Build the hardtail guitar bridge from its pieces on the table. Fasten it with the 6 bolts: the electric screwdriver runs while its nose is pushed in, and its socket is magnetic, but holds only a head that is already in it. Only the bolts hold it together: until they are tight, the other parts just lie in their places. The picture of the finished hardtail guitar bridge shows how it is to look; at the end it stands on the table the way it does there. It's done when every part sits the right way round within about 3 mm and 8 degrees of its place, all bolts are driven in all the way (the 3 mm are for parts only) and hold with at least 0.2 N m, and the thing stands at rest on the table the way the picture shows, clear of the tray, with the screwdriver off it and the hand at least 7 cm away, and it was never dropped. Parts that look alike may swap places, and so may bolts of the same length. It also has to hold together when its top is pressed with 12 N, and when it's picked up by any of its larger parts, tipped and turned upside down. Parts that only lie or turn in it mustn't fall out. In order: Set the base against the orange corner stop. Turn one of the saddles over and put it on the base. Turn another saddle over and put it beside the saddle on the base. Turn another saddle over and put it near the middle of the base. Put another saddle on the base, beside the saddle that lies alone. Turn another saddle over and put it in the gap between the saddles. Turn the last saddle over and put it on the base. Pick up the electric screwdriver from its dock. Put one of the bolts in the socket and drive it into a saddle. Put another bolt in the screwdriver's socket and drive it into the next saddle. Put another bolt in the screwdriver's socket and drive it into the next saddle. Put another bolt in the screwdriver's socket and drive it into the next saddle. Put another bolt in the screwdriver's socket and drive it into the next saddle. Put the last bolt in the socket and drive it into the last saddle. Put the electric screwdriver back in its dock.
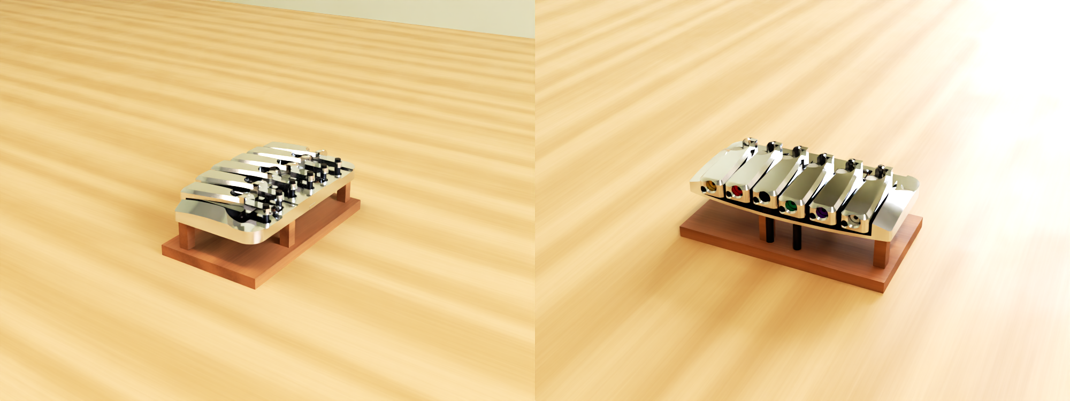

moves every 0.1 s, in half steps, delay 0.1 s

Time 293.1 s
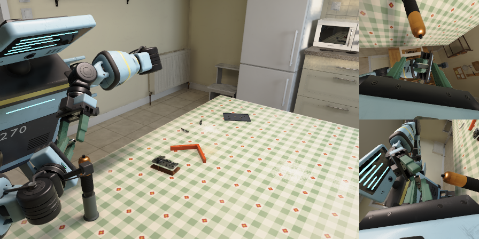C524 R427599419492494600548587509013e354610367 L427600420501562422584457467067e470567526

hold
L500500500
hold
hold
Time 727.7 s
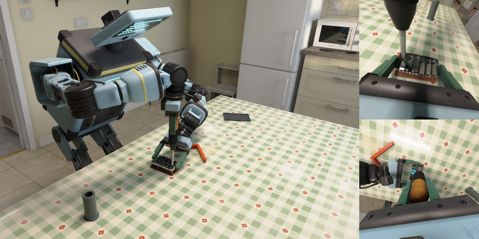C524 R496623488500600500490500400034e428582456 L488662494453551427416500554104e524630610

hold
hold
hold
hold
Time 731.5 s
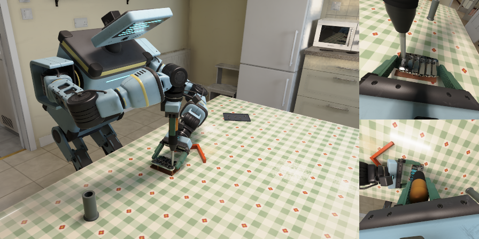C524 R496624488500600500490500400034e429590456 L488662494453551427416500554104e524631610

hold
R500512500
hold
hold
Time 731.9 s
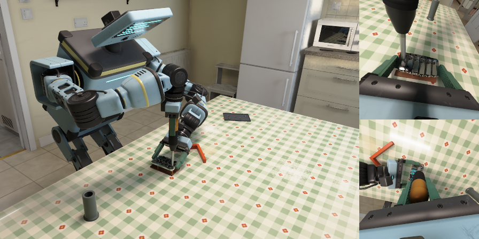C524 R496624488499600500490500400034e429590456 L488662494453551427416500554104e524631610

hold
R500512500
hold
R500514500
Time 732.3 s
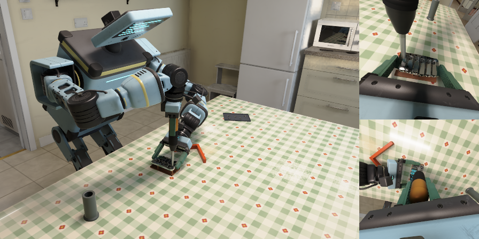C524 R496625488499600500490500400034e429590456 L488662494453551427416500554104e524631610

hold
R500512498
hold
hold
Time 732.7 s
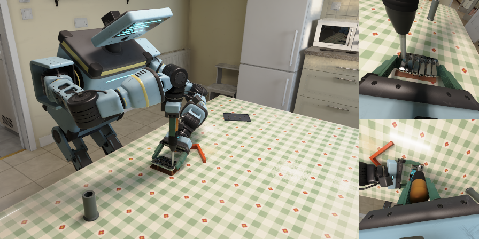C524 R496625488499600500490500400034e429590456 L488662494453551427416500554104e524631610

R500512500
R500514500
hold
hold
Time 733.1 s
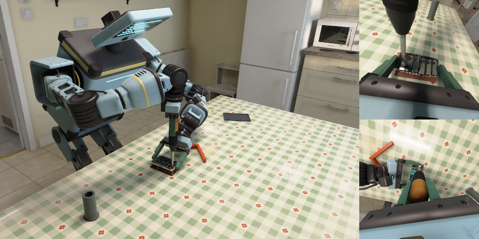C524 R496625488499600500490500400034e429590456 L488662494453551427416500554104e524631610

hold
hold
hold
hold
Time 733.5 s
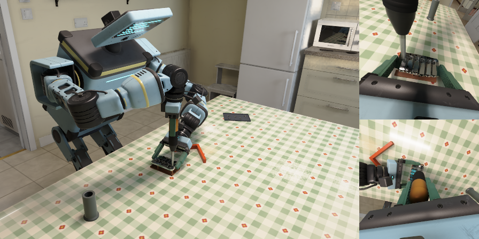C524 R496625488499600500490500400034e429590456 L488662494453551427416500554104e524631610

hold
hold
hold
hold
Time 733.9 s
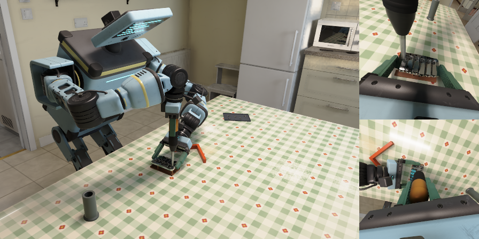C524 R496625488499600500490500400034e429590456 L488662494453551427416500554104e524631610

R500514500
hold
hold
hold
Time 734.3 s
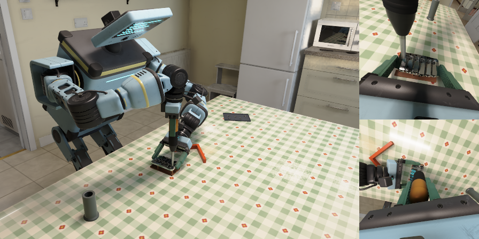C524 R496625488499600500490500400034e429590456 L488662494453551427416500554104e524631610

hold
hold
hold
hold
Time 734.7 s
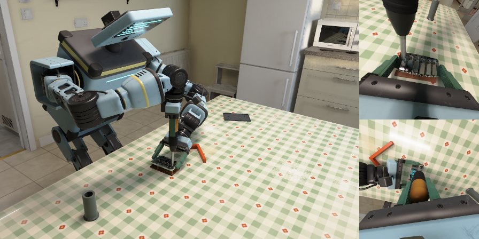C524 R496625488499600500490500400034e429590456 L488662494453551427416500554104e524631610

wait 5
Re503534504
hold
hold
hold
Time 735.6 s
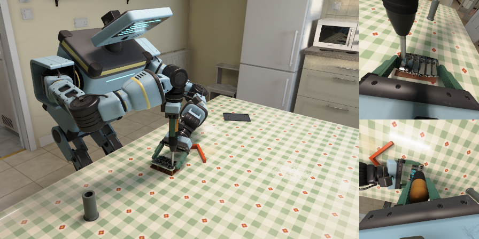C524 R496625488499600500490500400034e430593457 L488662494453551427416500554104e524630610

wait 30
R500508500
R500502500e495492497
R500486500e495474497
R500468500e496458499
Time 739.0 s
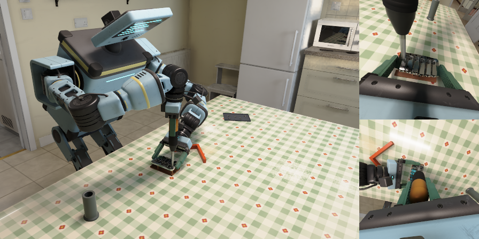C524 R496624488499600500490500400034e429591457 L488662494453551427416500554104e524631610

R500452500e496448501
R500442500e496442503
R500450500e496450503 L500500500500500500514
R500464498
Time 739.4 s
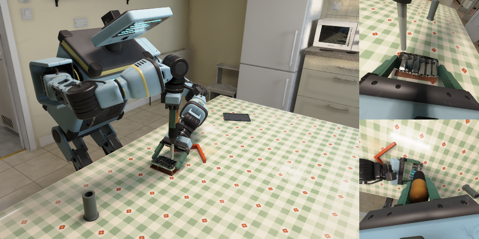C524 R496614488499600500490500401034e429580457 L488662494453551427416500554110e524631610

R500480498e496478501
R500490500
L500496502
L503490508
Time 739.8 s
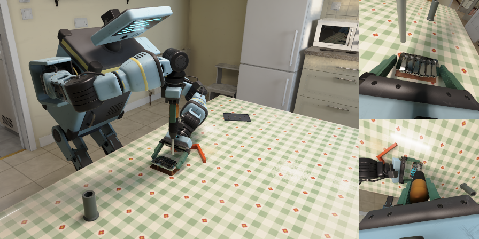C524 R496612488499600500490500400034e429577457 L488662495453551428416500554110e524630611

L514470516
L523456531502498500500
L535456550506498503500
L548472570513496508500
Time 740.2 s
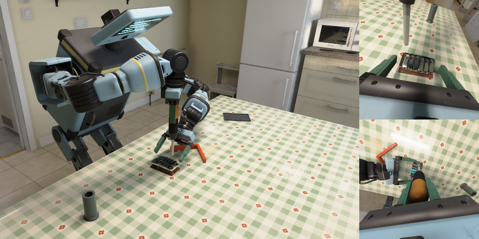C524 R496612488499600500490500400034e429577457 L493654501454552428415498553110e528625617

L556488581520492511500
L554500579528488512500
L551504574532486514460
L548508572532486516460
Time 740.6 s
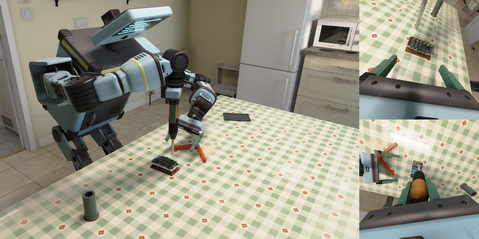C524 R496612488499600500490500400034e429577457 L504653518455560435412481544101e530619631

R501498506 L548508570532486514460
R500496516e503488504 L548508570532484512460
R503496534e505476509 L548506572532482512460
R506494556 L547506572532482512460e506474542
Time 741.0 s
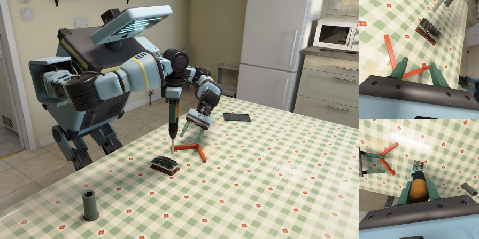C524 R496611491499600500490500400034e429574458 L515654533455570444410464526043e530612641

R506498570e526486525 L547512572532482510467
R504496574 L547510572532482510500e505486536
R505482564e522480527 L552496567529480506500
R500498544 L548508570531480508500e502484530
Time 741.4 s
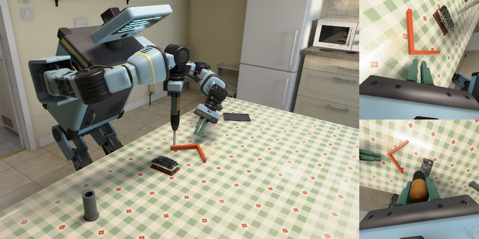C524 R497611506499600500490500400034e435573464 L525657549457579455412453503010e531609649

R501490522 L554500567531478506500
R501494508 L552506567531478504500
L548514570531478504500
R500498500 L548508570531476504500
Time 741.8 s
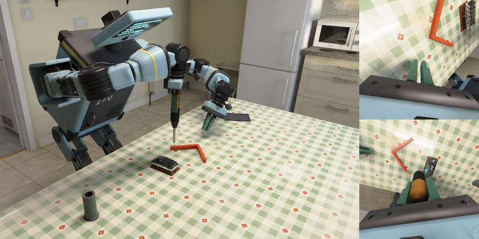C524 R497610509499600500490500400034e436571466 L537658566461586469416452474010e530604654

L546504570529476502500
L548504572528476500500
L548504572530476500500
L550504572530476500500
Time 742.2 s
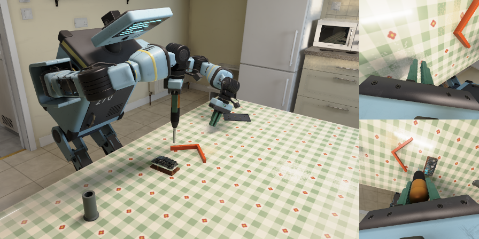C524 R497610509499600500490500400034e436571466 L547658582465592481424460450010e529601659

L550504570528476498500e497484510
L550504570528474496500
L550502570527474494500
L550504572527474494500
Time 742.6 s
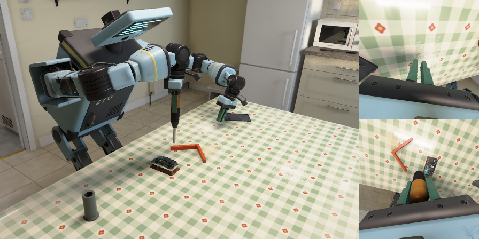C524 R497610509499600500490500400034e436571466 L557659595469595492433472431010e528599661

L551502574527474494500
L548502572525474492500
L551502574523474493500
L556502579523476493500
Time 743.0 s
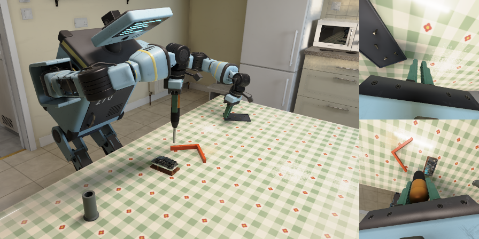C524 R497610509499600500490500400034e436571466 L569660614474596506450491414010e527598662

L555504575519482493500
L548504566511488494500e500492500
L538502551505494495500
L525500533
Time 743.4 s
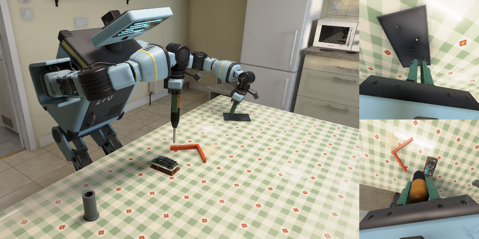C524 R497610509499600500490500400034e436571466 L579660627476597511457500410010e527596662

L513502518
hold
hold
hold
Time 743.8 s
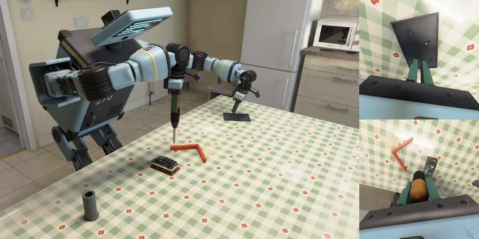C524 R497610509499600500490500400034e436571466 L580660628477597511457500410010e527596662

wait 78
L500502500
hold
L500506502
L500510502
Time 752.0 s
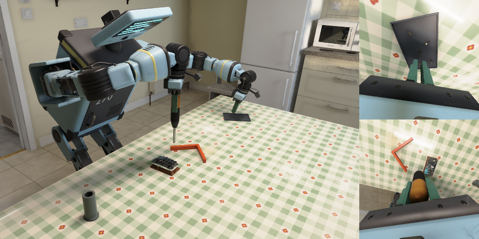C524 R497610509499600500490500400034e436571466 L580661628477597511457500410010e527597662

L500512502
L500510502
L500510502
L500510500
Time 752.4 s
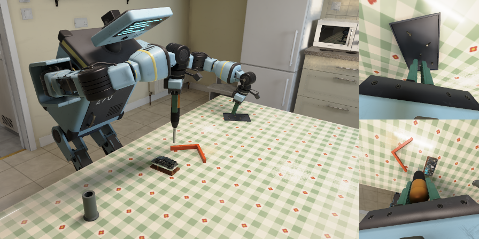C524 R497610509499600500490500400034e436571466 L580663629477597511457500410010e527598662

L500510500
L500508502
L500506502
L500506500
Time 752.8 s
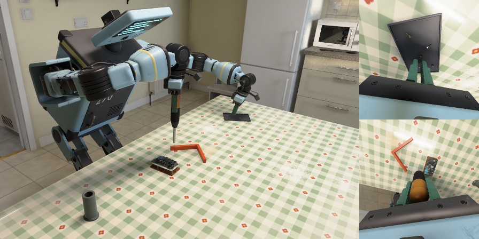C524 R497610509499600500490500400034e436571466 L580665629477597511457500410010e527598662

L500508500
L500506500
L502504500
hold
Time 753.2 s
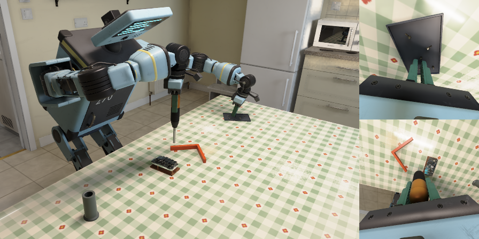C524 R497610509499600500490500400034e436571466 L580667629477597511457500410010e528599661

L500504500
L500506500
L500506500
L500504500
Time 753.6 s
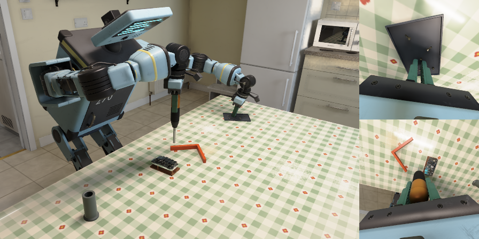C524 R497610509499600500490500400034e436571466 L580667629477597511457500410010e528599661

L500500500
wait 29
L500500500500500500491
hold
hold
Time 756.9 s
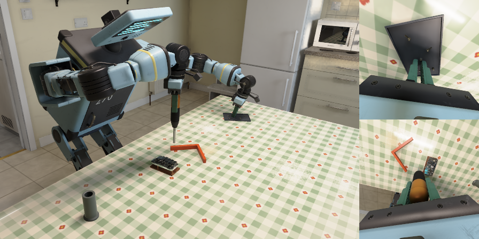C524 R497610509499600500490500400034e436571466 L580667629477597511457500410002e528599661

hold
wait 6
L498500500
hold
L500500500
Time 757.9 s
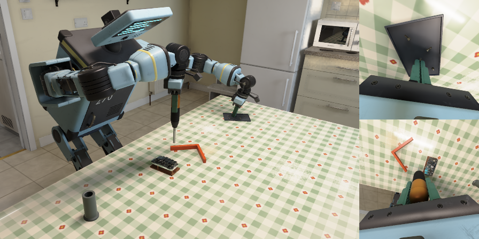C524 R497610509499600500490500400034e436571466 L580667629477597511457500410002e528599661

hold
hold
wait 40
L500490500
L498480498
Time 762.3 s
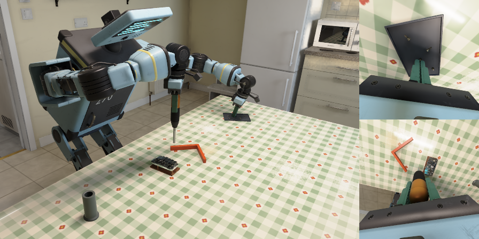C524 R497610509499600500490500400034e436571466 L580667629477597511457500410002e528599661

L490462489
L480448475498502502500
L463454451493510505500
L448474429485518506500
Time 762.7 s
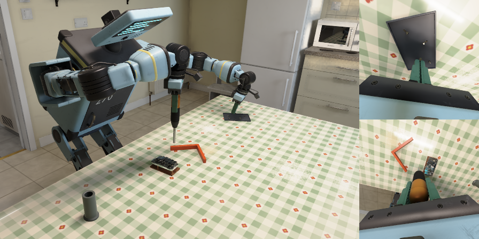C524 R497610509499600500490500400034e436571466 L577659625476597510455499410002e527596663

L443492423479522509500
L447500427475524510500
L452504432473526510500
L455502436473526508500
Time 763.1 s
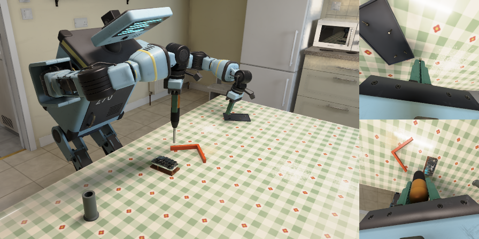C524 R497610509499600500490500400034e436571466 L566657609472596500441482421002e527598663

L457500439473526506500
L457500439472526504500e500502500
L457502439472526504500
L457500437472526502500
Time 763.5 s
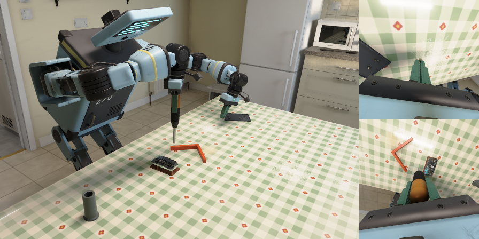C524 R497610509499600500490500400034e436571466 L556657595467593487428466439002e527599662

L455502438470524502500
L455500438470524500500
L457502439470524500500
L457500441471524498500
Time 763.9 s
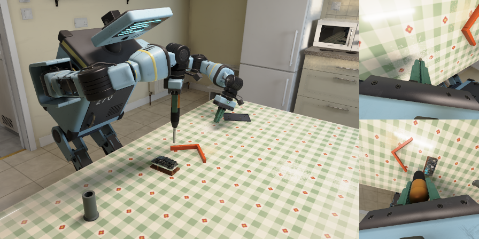C524 R497610509499600500490500400034e436571466 L546657580462588472418454466002e527602661

L457500439471524498500
L457500437469522496500
L457500437469522496500e502510488
L455500440469522494500
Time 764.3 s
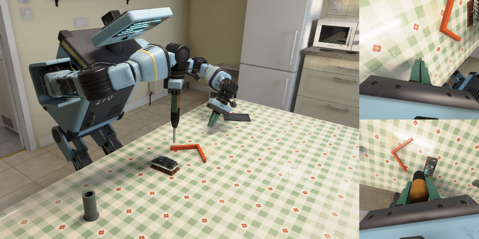C524 R497610509499600500490500400034e436571466 L536658566458582460413451492002e528605658

L455500440469520494500
L455502440469520494500
L457500439469518492500
L457500439468518490500
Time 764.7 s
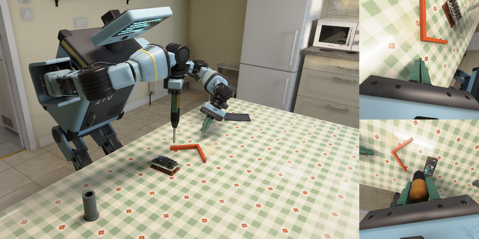C524 R497610509499600500490500400034e436571466 L528658554456575450411456513002e529609654

L455500440468518488500
L455498440468518488500
L455498440468516488500e501524476
L457498439468514488500
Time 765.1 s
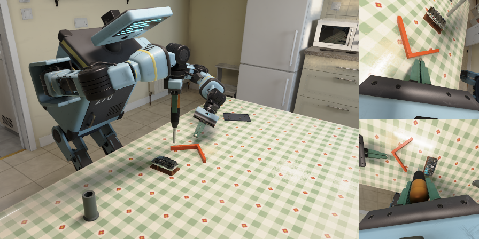C524 R497610509499600500490500400034e436571466 L519657541454565440411470534002e529615649

L457498439468514486500
L457498437468514486500
L450498430470512486500
L442496421472510488500
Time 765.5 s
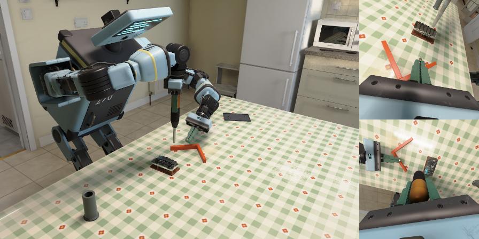C524 R497610509499600500490500400034e436571466 L508657525453553430414491550002e528622641

L445492425481506491500e500518441
L457488437489502495500
L472484458
L481488476
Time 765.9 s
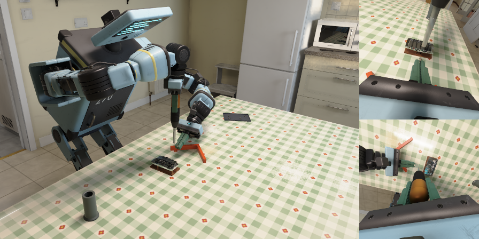C524 R497610509499600500490500400034e436571466 L499655512453548426415500553002e528625629

L490492489
L497496496
hold
hold
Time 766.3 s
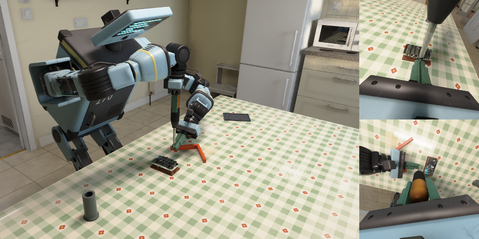C524 R497610509499600500490500400034e436571466 L497654510453548426415500553002e528625627

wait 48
L500498500
L500494500
L500492500
L500492502
L500494502
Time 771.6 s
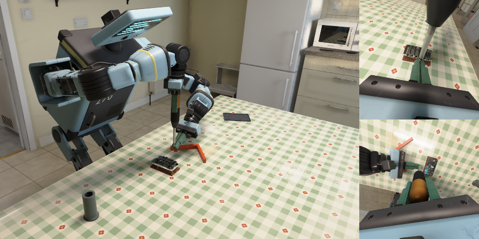C524 R497610509499600500490500400034e436571466 L497652510453548426415500553002e529624628

L500496500
L500496500
L500496500
L502496502
